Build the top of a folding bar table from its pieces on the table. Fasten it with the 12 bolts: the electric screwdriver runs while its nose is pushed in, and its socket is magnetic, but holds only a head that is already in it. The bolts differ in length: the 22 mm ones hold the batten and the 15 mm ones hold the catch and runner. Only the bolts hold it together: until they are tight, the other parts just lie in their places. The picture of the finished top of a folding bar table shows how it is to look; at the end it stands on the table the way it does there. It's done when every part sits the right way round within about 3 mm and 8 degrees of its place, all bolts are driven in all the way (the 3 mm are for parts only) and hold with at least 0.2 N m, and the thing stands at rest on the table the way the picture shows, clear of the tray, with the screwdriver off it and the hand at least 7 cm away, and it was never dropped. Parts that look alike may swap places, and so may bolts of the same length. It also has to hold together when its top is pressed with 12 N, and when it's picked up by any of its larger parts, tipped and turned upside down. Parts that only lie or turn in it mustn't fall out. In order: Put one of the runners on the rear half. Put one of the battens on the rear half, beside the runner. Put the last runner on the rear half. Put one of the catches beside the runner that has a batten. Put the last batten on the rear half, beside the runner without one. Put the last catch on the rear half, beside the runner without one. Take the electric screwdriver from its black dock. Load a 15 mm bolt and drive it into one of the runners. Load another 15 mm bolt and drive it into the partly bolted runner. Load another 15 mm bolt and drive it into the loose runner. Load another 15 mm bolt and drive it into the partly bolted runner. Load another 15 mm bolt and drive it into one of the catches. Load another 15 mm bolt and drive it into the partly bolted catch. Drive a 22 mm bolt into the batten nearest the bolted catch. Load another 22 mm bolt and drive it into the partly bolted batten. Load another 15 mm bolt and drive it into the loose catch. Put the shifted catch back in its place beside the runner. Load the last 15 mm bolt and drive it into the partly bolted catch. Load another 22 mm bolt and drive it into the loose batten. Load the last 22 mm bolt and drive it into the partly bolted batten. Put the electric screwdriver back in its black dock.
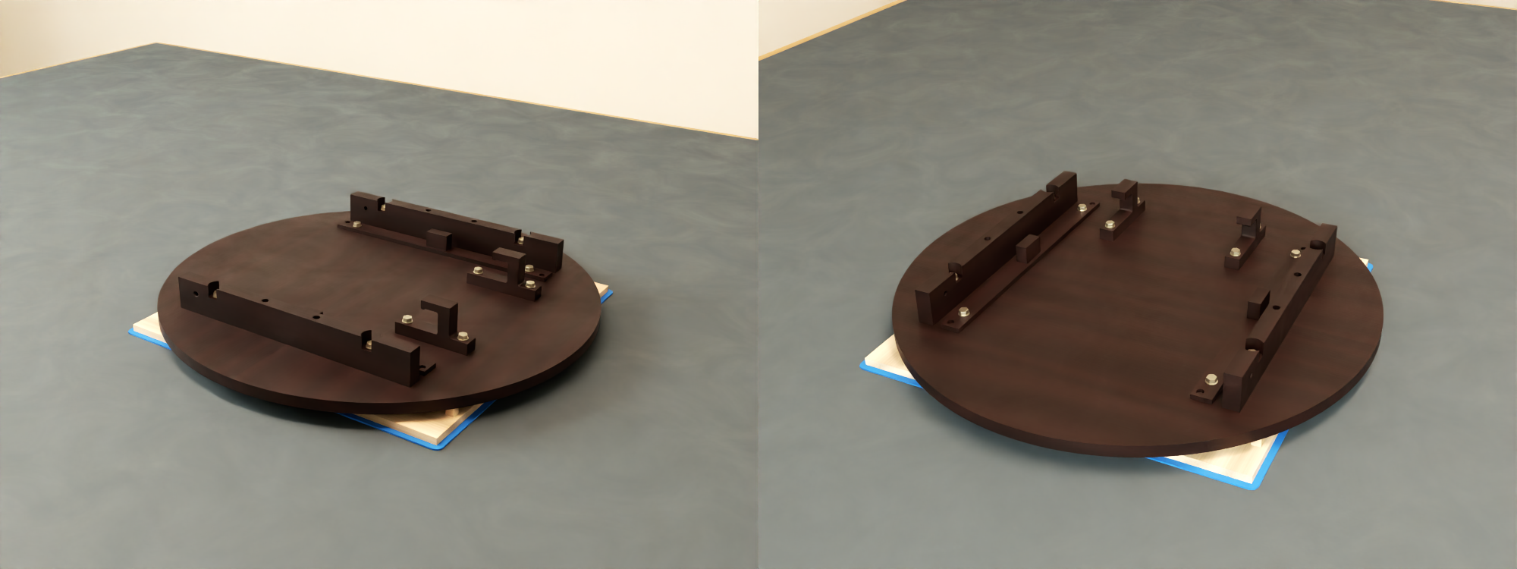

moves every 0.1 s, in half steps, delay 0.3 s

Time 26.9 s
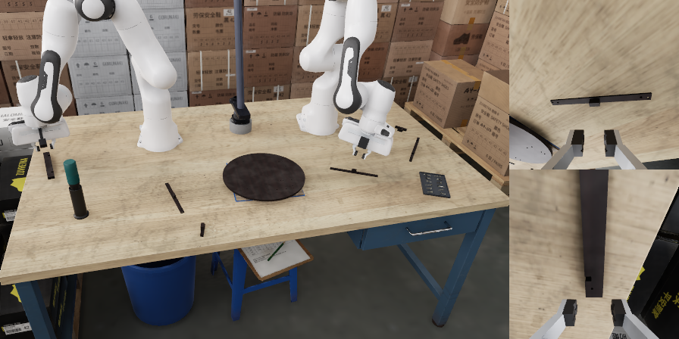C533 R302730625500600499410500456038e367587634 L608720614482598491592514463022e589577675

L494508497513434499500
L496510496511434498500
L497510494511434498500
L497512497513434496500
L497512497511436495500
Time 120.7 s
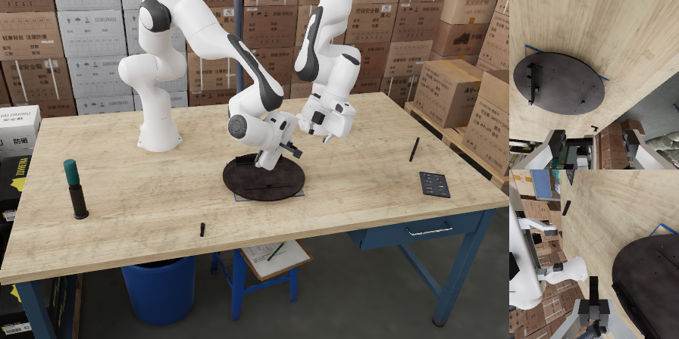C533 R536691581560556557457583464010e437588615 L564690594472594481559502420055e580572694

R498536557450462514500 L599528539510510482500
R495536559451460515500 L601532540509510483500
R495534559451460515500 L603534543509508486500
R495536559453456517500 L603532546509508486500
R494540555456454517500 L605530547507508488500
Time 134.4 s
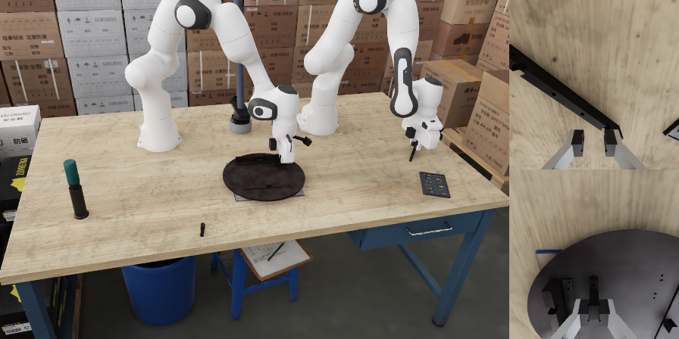C533 R534725611501600498518498402010e457591634 L674727647500600500529500404022e615584673

R500504500 L499508499500424500500
R500506500 L499510499500430500500
R500506500 L499512499501456499500
R500506500 L500516500
L500516500500500500500
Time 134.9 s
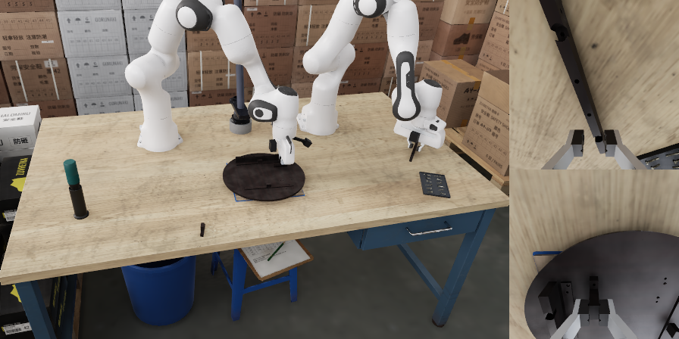C533 R534727611501600498518498402010e458592634 L674729647500600499580500439022e615586669

L500516500
L500510500
L500508500
hold
L501504501500500500478
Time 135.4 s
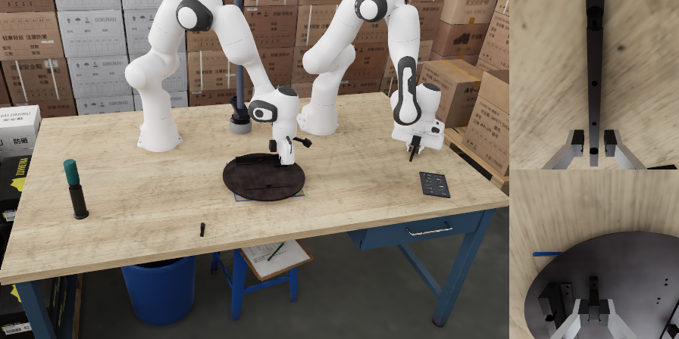C533 R534727611501600499518498402010e458592633 L674733647500600500590500456022e617588666

hold
hold
hold
hold
hold
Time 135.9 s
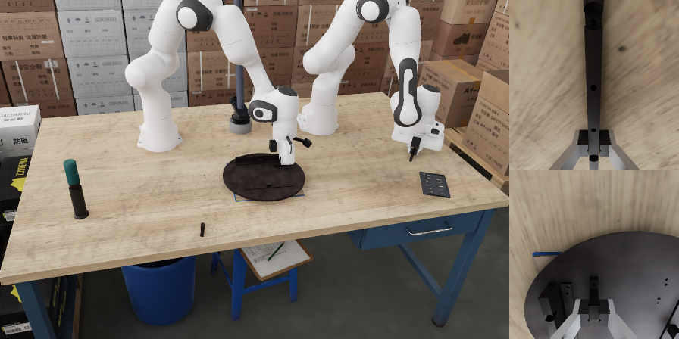C533 R534727611501600499518498402010e458592633 L674734647500600500590500456009e618589665

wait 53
R500506500500500500514
R500506500500500500512
hold
hold
R500498500
R500484500
R499470499
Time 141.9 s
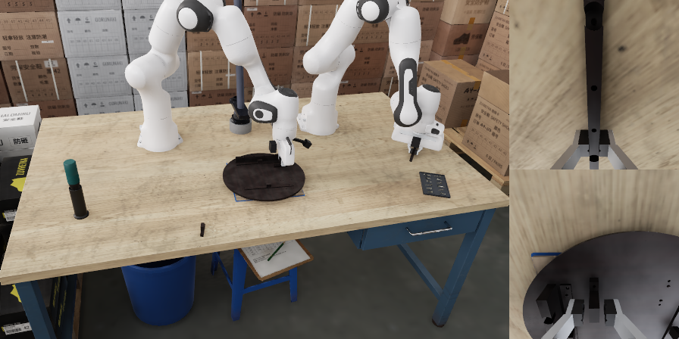C533 R534728611500600499518499402022e459593633 L674734647500600500590500456009e618589665

R496462493499508501500
R486466483499516501500
R470472459497528500500
R451480433496538501500
R438490416496544501500
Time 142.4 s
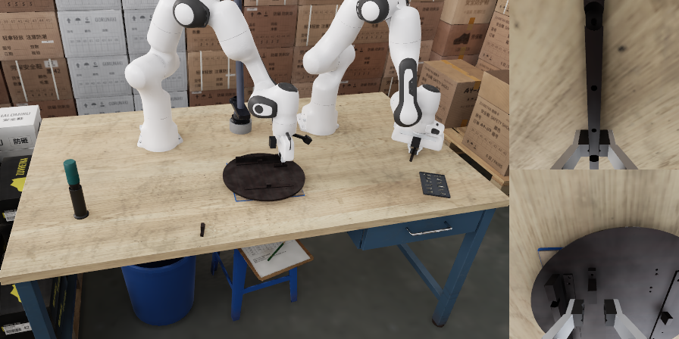C533 R533722610500600498515498401022e456590635 L674734647500600500590500456009e618589665

R432496413497544500500
R431504414497544500500e485494490
R432508416496544498500
R436512417496544498500
R436512412499544499500
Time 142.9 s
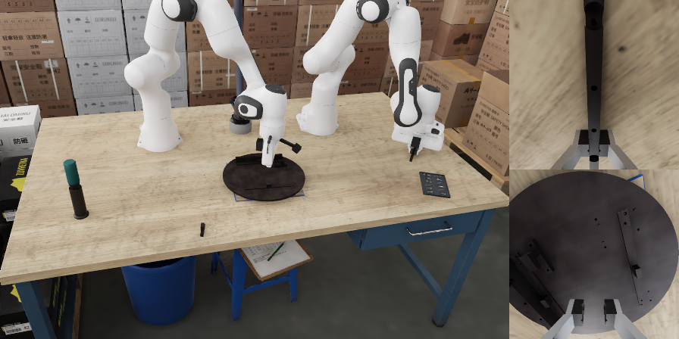C533 R519719592499600495479495402022e449586633 L674734647500600500590500456009e618589665

R436504412499544499500
R434496412499546499500
R433494414499546496500
R435498413500546497500
R436500409500546497500
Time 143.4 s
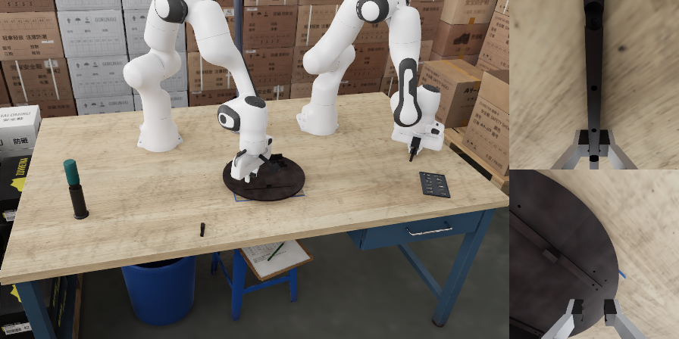C533 R502721569498600494442494419022e446587628 L674734647500600500590500456009e618589665

R441500408500546497500
R441496408501546499500
R442494409501544499500
R439496409503544497500
R435504413503544497500
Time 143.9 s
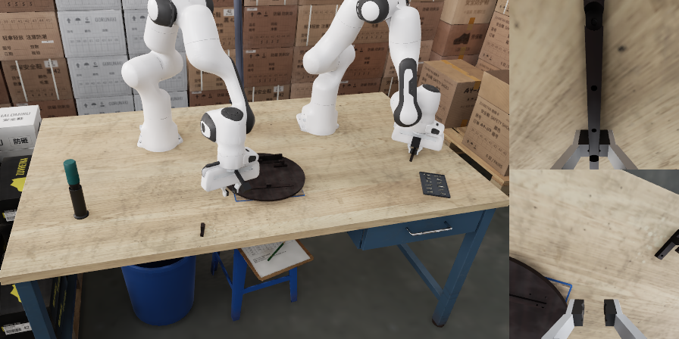C533 R485720546499600495413497451022e443589620 L674734647500600500590500456009e618589665

R439512420503544497500
R446520430504542499500
R465526454504532499500
R484532477501518499500
R497528494
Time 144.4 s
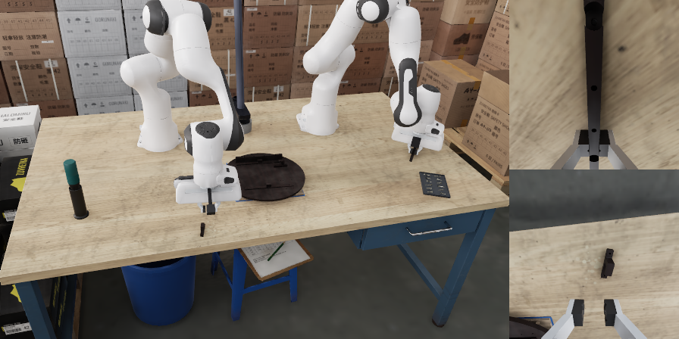C533 R469721523500600499401500489022e442594610 L674734647500600500590500456009e618589665

R499518499499502501500
R500506500
hold
hold
hold
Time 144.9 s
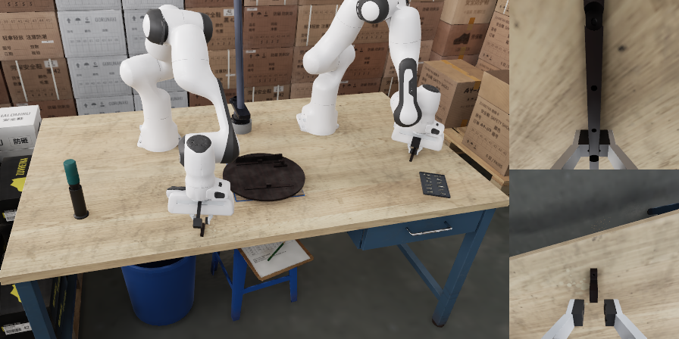C533 R466727519500600500400500502022e443600604 L674734647500600500590500456009e618589665

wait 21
R500504500
R501512501
R501520501
R501522501
R499516501e510510496
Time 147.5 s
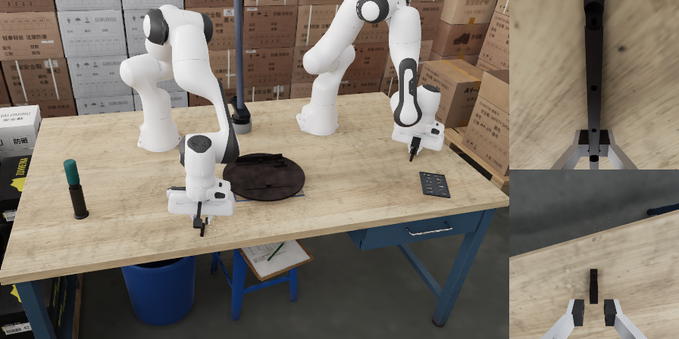C533 R466728519500600500400500502022e443600604 L674734647500600500590500456009e618589665

R499512501
R500508500
R500506500
R500502500
hold
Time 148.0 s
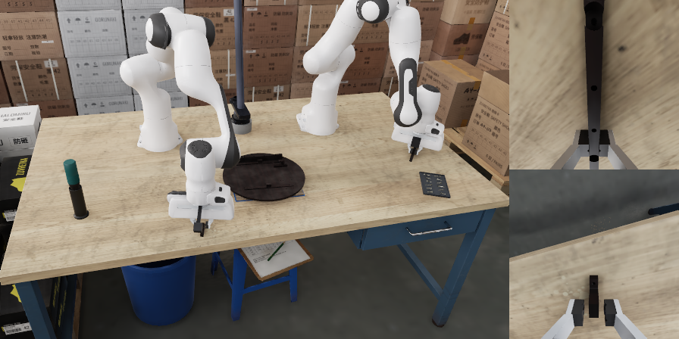C533 R466732519500600500400500502022e445603603 L674734647500600500590500456009e618589665

R500500500500500500478
hold
hold
hold
hold
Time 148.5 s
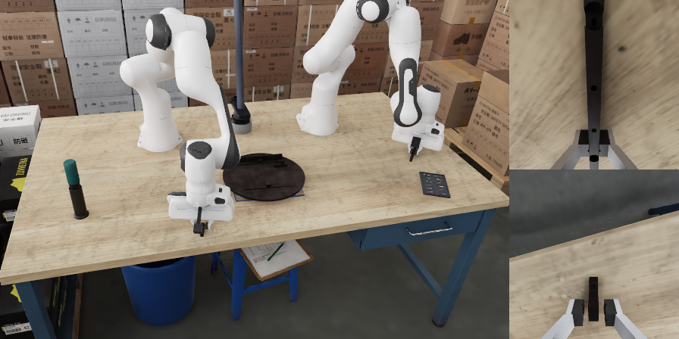C533 R466733519500600500400500502019e445603602 L674734647500600500590500456009e618589665

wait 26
R501488501
R503472503500498500500
R508458509499488501500
R516456520500476503500
R538454538500464503500
R559456557500454503500
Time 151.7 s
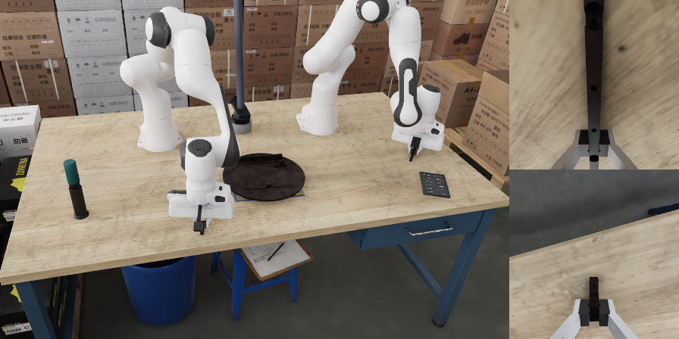C533 R466730519500600500400500501010e444602604 L674734647500600500590500456009e618589665

R573468572498450504500
R574482576498450504500
R573492575501450504500
R573492572501448501500
R575492575501448501500
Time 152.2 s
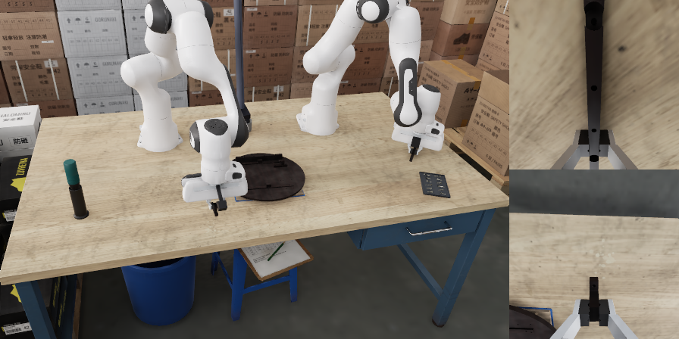C533 R477719531498600498405497468010e443593613 L674734647500600500590500456009e618589665

R577492579501450501500
R578490580503450503500
R581488580503450500500
R582490576503450500500
R582494573503450500500
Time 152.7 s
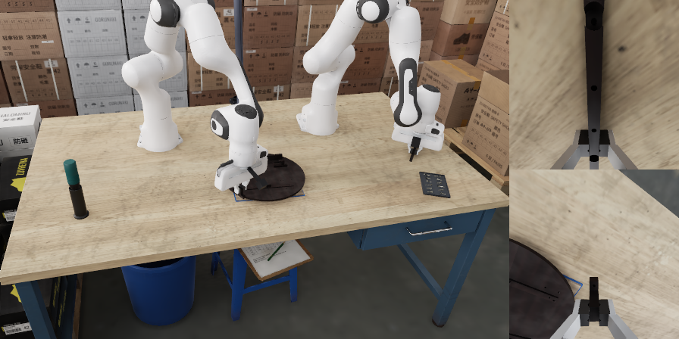C533 R495717549496600497427495431010e445589621 L674734647500600500590500456009e618589665

R581494572503450500500
R581494575503450497500
R578502575503452497500
R577510570503452497500e529516511
R567524560503456497500
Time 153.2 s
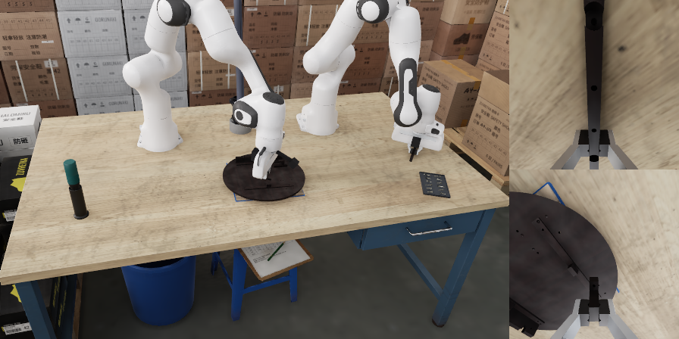C533 R516715569497600497466496406010e449589626 L674734647500600500590500456009e618589665

R552536544502460496500
R529544525502474496500
R512544510500488497500
R501534501
R499520499500498500500
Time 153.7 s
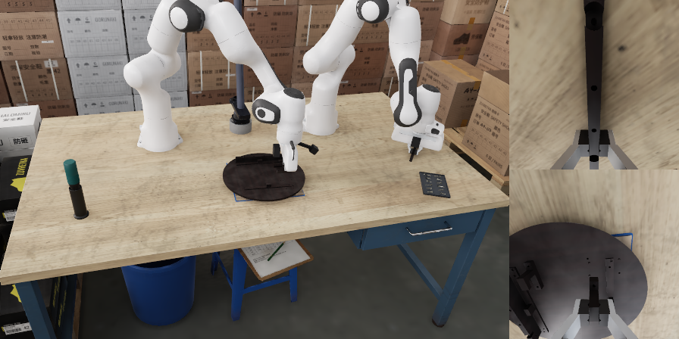C533 R536718586499600498509499400010e456593628 L674734647500600500590500456009e618589665

hold
R499504499500500500500
hold
hold
hold
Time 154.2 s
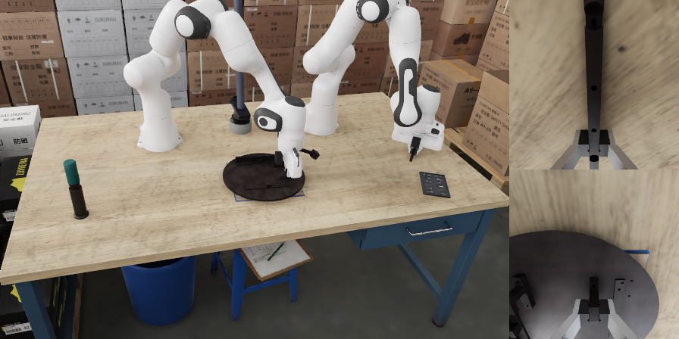C533 R538726588501600499519499402010e460597625 L674734647500600500590500456009e618589665

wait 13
R500502500
R500504500
R500506500
R500506500
R501506501
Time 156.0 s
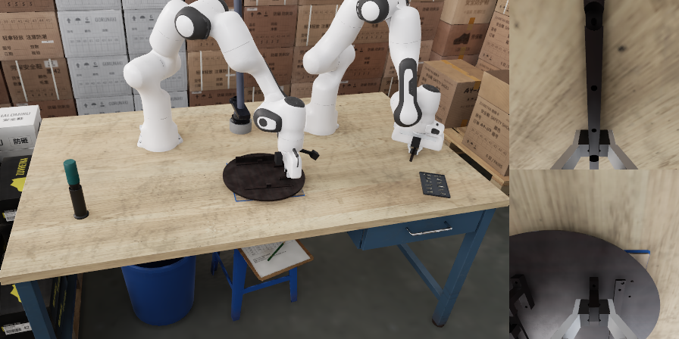C533 R538726588501600499518499402010e460597625 L674734647500600500590500456009e618589665

R500504500
R500504500
R500504500
hold
hold
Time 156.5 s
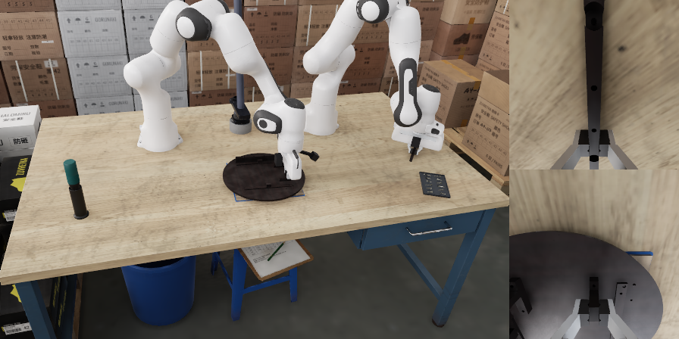C533 R538728588500600499518499402010e460598625 L674734647500600500590500456009e618589665

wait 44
R500504500500500500514
R500504500500500500512
hold
hold
R500502500
hold
R500492500 L499492501
R500476500 L500478503
R497460500500500497500 L497460497500494500500
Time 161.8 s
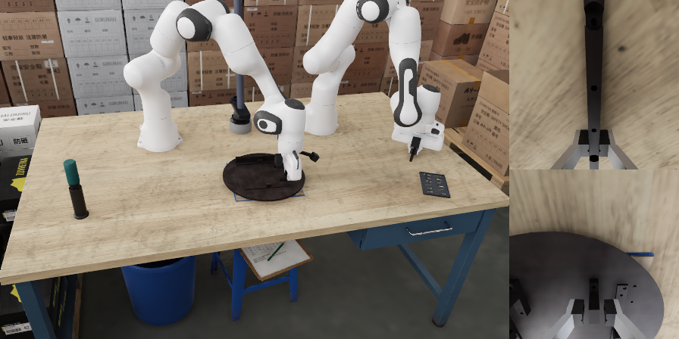C533 R538728588501600499518499402022e461599625 L674734647500600500590500456009e618589665

R487454495500502494500 L489448488499488499500
R465458486500502494500 L475446471497480497500
R434466474500502492500 L456456450496474498500
R411474466500504489540 L440468433496470498500
R398484464502506487500 L427478428496470498500
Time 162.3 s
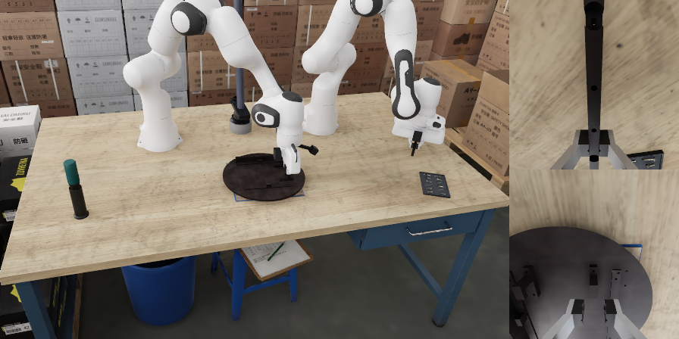C533 R536720588503600498518498402022e457594626 L673726646501600499592498462009e612584669

R394490465502506490500 L425486428496470498500
R389492464503506492500 L420492427497470500500
R392490464502506493500 L418492424497468500500e461496487
R392492464502506493500 L413494425496468501500
R395492467503506494500 L412494429494468500500
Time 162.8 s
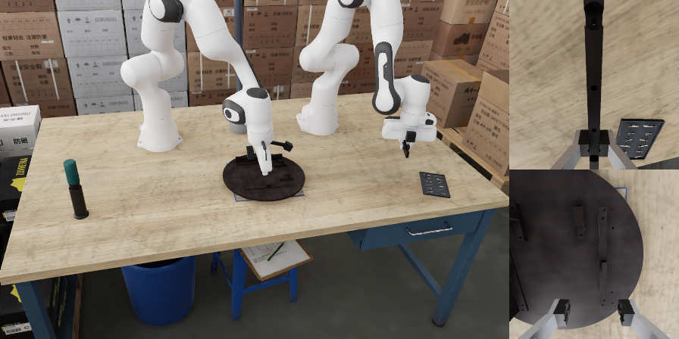C533 R512715579513599498514497401060e442585627 L656719628504600496599496489009e600579673

R394492468503508494500 L412496435496466501500
R395488470503508497500 L411498438496466501500
R396484471503508497500 L411498441497466503500
R399478468503508497500 L411498443497464503500
R399474466503510497500 L410496445497462503500
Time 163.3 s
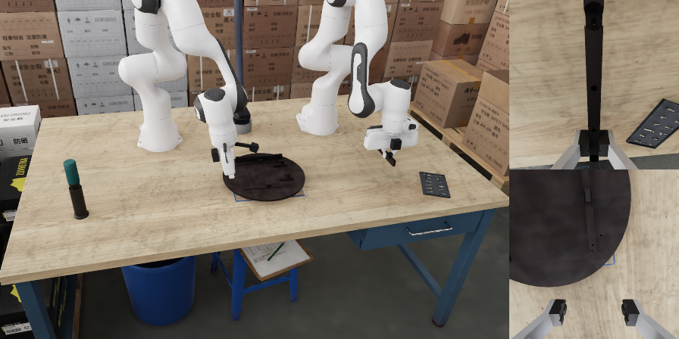C533 R484713571519598499508497400062e428579629 L633718610505600493598496520009e591579669

R399474463503510500500 L406496446497464503500
R398474464503512500500 L401494450497464503500
R396476465504512502500 L401492453498462504500e451506494
R394478468503512503500 L401492456498460504500
R395478467503512503500 L401492459498460504500
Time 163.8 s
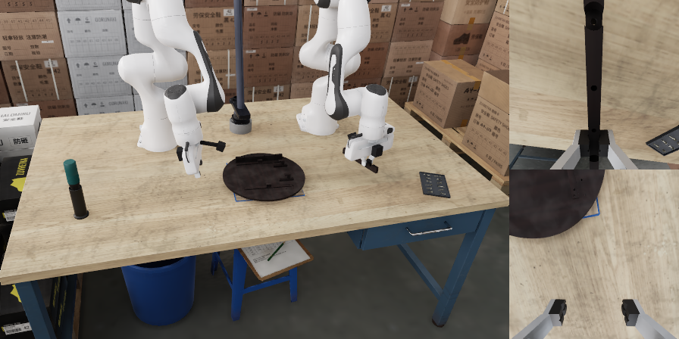C533 R460707563522598499501499400062e419575636 L611717596506600493587499549009e581580666

R398472464503512503500 L398496464500462503500
R401468464503512503500 L395494467500462503500
R402464468503512506500 L394490465498460504500
R403466473503514506500 L395488467500458506500
R403466473503514506500 L396490474500458506500
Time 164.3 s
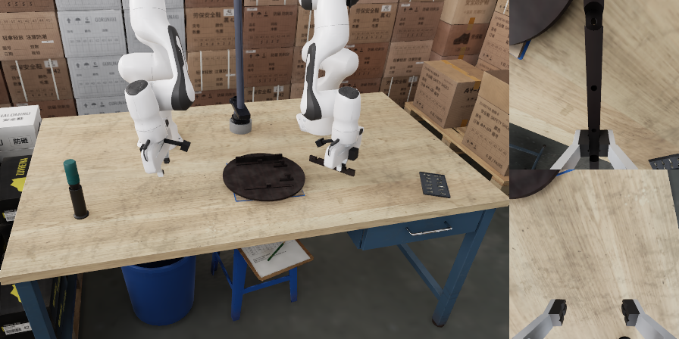C533 R432701554521598500491502400062e412574641 L585716585505600494563502577009e568582665

R402466471503514506500 L396492480501460504500
R402464468503514509500 L394494481501460504500
R402462471503516509500 L394500481503458506500
R403456476501516510500 L396512485503456506500
R400454476501514510500 L407528488501456504500
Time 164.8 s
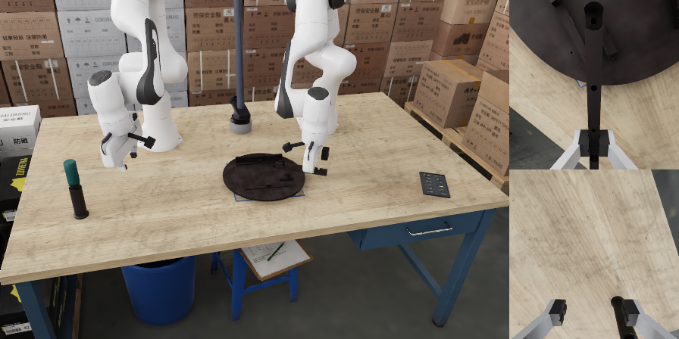C533 R404691546516599500478503403062e408573643 L555713577504600496526503597009e557585666

R399460474502516511500 L428544493503460503500e445542485
R399470474502516511500 L456552497503470503500
R405480477501516513500 L482548498500484503500
R423494485500516511500 L499538499500494503500
R454512491500512508500 L503526500
